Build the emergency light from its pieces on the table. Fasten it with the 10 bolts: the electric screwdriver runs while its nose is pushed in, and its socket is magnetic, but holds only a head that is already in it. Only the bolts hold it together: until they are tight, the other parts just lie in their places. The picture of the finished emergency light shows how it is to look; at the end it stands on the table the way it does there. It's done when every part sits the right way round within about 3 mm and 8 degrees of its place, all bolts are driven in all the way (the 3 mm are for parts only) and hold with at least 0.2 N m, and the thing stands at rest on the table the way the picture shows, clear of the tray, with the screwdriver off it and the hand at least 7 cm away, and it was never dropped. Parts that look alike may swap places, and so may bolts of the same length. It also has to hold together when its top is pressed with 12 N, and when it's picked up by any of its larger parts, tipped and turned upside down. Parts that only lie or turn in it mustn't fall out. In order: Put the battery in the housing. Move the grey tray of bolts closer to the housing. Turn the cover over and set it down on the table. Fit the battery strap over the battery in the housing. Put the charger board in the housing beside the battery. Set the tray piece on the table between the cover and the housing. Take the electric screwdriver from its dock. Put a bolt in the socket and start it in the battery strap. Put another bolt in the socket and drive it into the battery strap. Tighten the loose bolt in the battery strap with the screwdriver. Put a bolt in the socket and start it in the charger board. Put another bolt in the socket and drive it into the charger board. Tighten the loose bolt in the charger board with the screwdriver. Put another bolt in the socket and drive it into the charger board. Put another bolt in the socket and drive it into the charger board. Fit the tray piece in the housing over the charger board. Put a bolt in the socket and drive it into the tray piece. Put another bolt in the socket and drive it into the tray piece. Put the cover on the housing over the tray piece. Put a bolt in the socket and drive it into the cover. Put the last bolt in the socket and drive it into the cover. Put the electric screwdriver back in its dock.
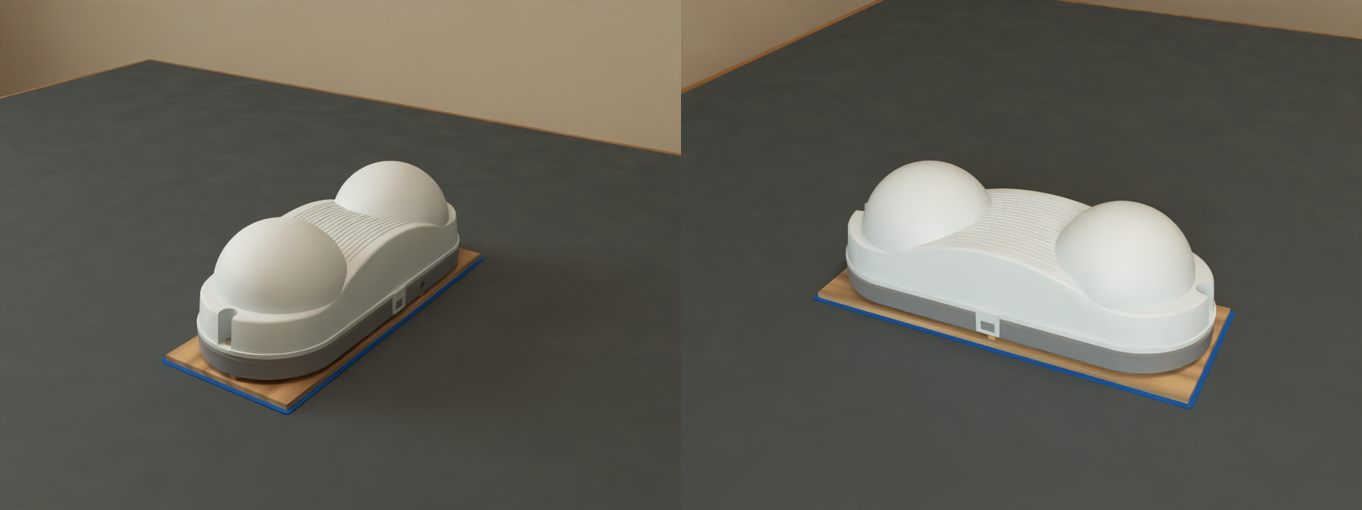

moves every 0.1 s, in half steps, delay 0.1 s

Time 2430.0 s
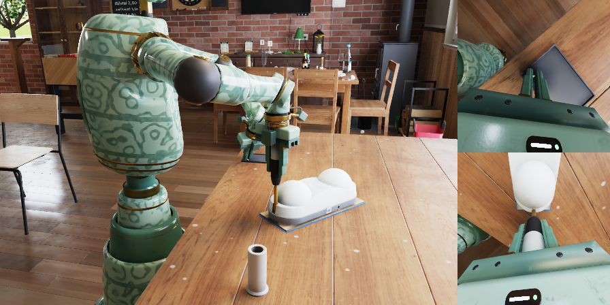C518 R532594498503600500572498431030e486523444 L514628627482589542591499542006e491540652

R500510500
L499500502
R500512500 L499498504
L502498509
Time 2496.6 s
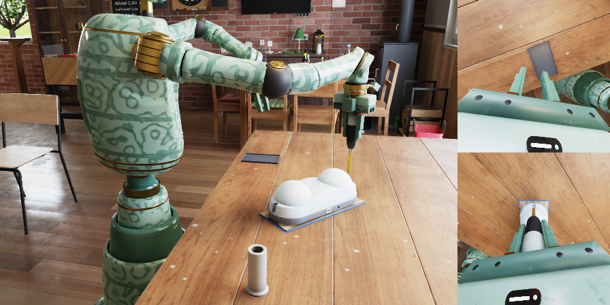C518 R593582538504600501572498431030e529532502 L534584644521595476429498429031e465502692

hold
hold
hold
hold
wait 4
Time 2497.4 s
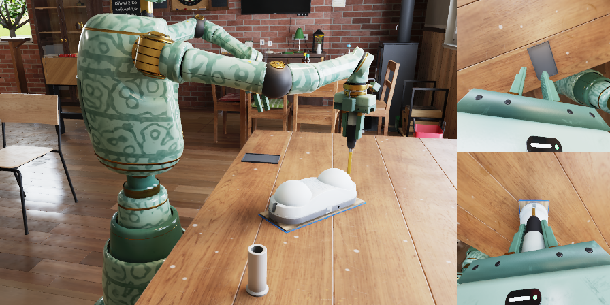C518 R593582538504600501572498431030e529532502 L534584644521595476429498429031e465502692

hold
hold
hold
hold
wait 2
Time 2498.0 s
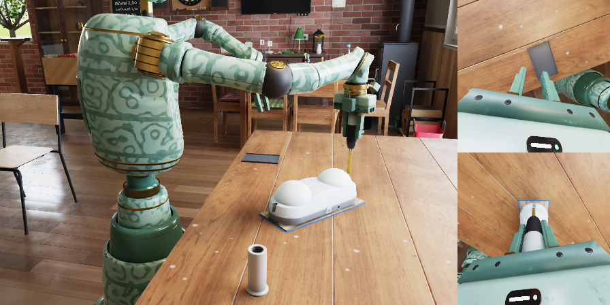C518 R593582538504600501572498431030e529532502 L534584644521595476429498429031e465502692

hold
hold
hold
hold
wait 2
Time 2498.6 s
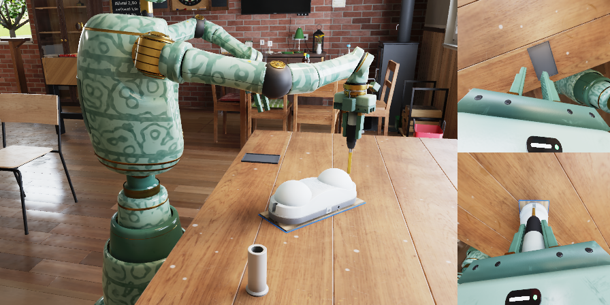C518 R593582538504600501572498431030e529532502 L534584644521595476429498429031e465502692

hold
hold
hold
hold
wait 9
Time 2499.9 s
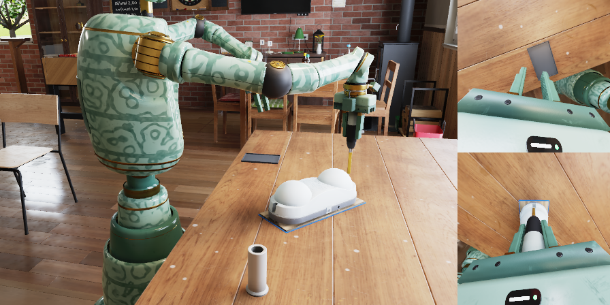C518 R593582538504600501572498431030e529532502 L534584644521595476429498429031e465502692

hold
hold
hold
hold
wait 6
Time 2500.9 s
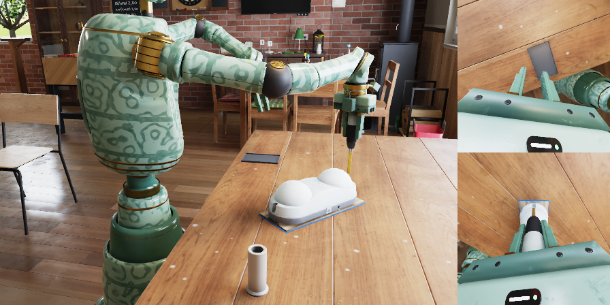C518 R593582538504600501572498431030e529532502 L534584644521595476429498429031e465502692

hold
hold
hold
hold
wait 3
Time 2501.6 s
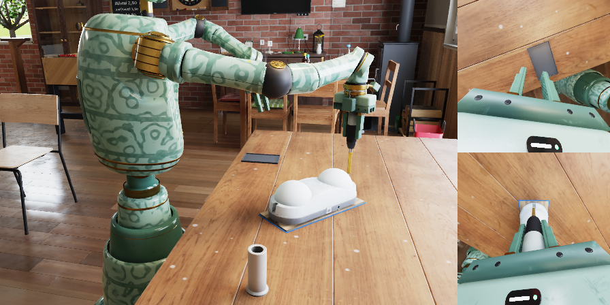C518 R593582538504600501572498431030e529532502 L534584644521595476429498429031e465502692

hold
hold
hold
hold
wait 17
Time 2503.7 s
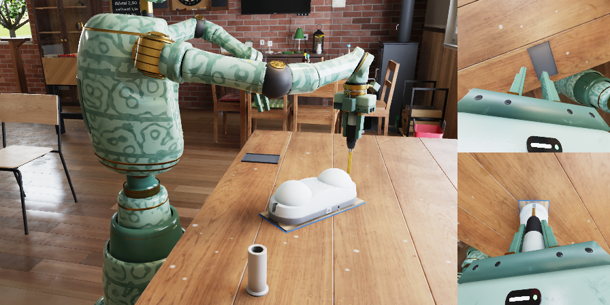C518 R593582538504600501572498431030e529532502 L534584644521595476429498429031e465502692

hold
hold
hold
hold
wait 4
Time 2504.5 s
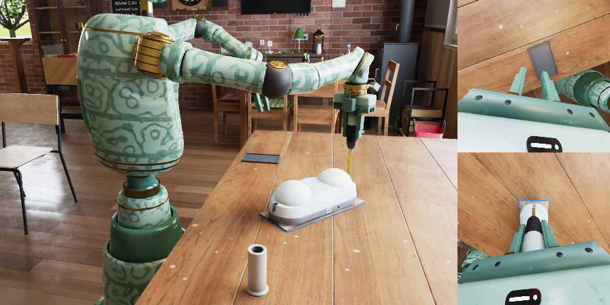C518 R593582538504600501572498431030e529532502 L534584644521595476429498429031e465502692

hold
R498502499
R499508498
R501514498
R501518498
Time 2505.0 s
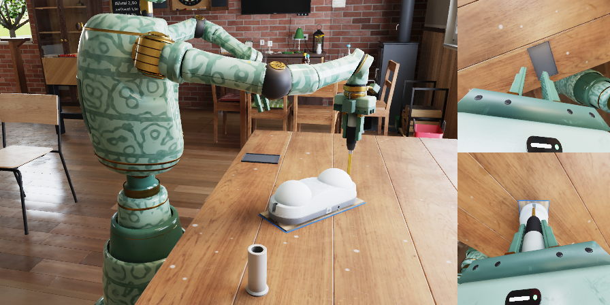C518 R593584538504600501572498431030e529533502 L534584644521595476429498429031e465502692

R498518499
R499514498
R499510498
R498506499
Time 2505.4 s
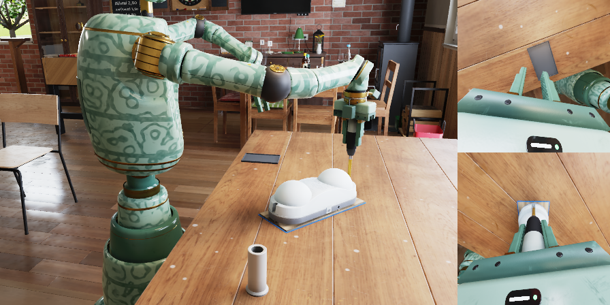C518 R593588537504600501572498431030e529535503 L534584644521595476429498429031e465502692

hold
hold
hold
hold
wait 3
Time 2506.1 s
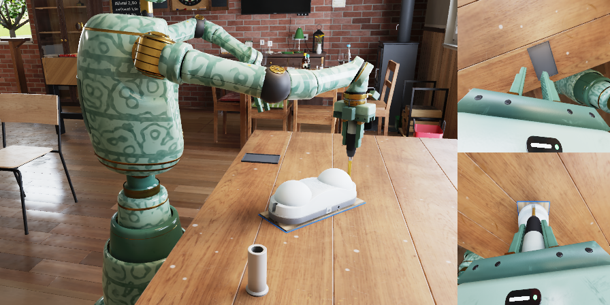C518 R593588538504600501572498431030e529535503 L534584644521595476429498429031e465502692

hold
hold
hold
hold
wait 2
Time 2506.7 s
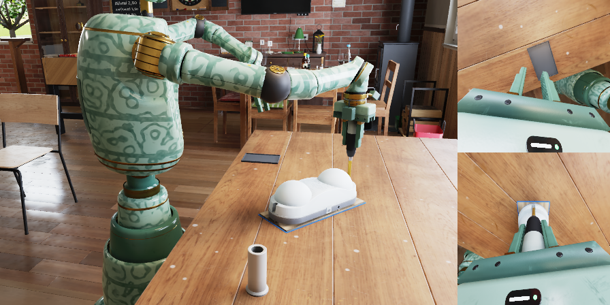C518 R593588538504600501572498431030e529535503 L534584644521595476429498429031e465502692

hold
hold
hold
hold
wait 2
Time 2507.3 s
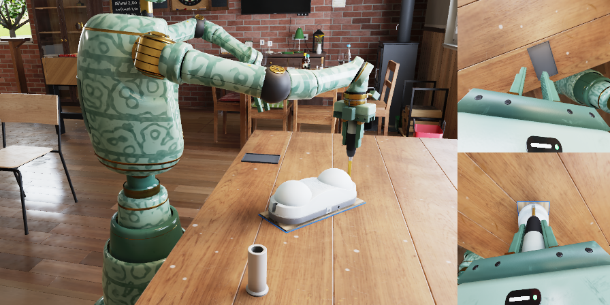C518 R593588538504600501572498431030e529535503 L534584644521595476429498429031e465502692

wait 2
R499500502
R499504502
R500506500
R498506499
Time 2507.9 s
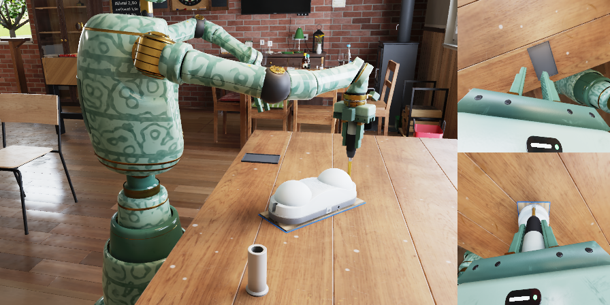C518 R593590538504600501572498431030e529536503 L534584644521595476429498429031e465502692

R498504499
R498502499
R500500500
R500500500
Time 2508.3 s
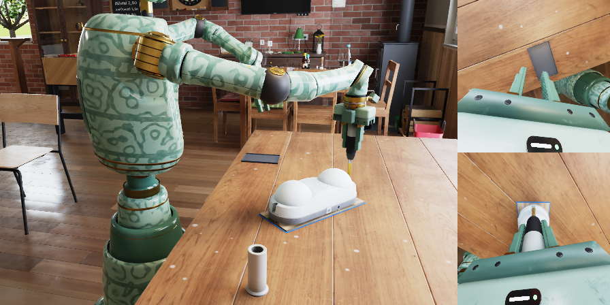C518 R593591538504600501572498431030e529536503 L534584644521595476429498429031e465502692

hold
R499498502
R498498501
hold
hold
